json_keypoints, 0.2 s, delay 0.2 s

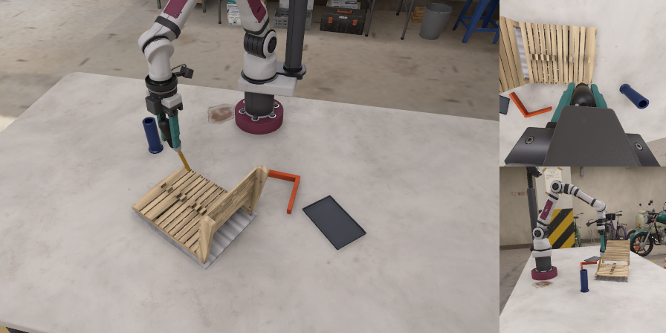R 373 -155 189, 4 -3 -100, -46 -89 1, 31. Camera 993 191 765, -69 -16 -70, -22 98 -1
{"arm": {"points": [367.5, -151.6, 309.0, 384.2, -132.5, 189.0, 360.8, -177.8, 189.3]}}

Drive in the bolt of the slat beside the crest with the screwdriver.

{"arm": {"points": [314.3, -135.3, 306.0, 346.0, -141.4, 190.0, 336.8, -159.2, 190.1]}}
